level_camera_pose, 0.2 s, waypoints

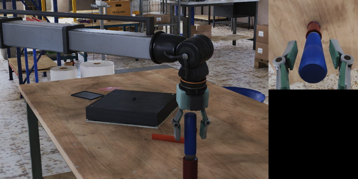R 136 403 1101, -2 98 18, 99 0 12, 56. Base. Camera 583, -1 25 97, 100 2 0
R534601525498598518599500512056 B500500500

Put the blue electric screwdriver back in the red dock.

R534600525
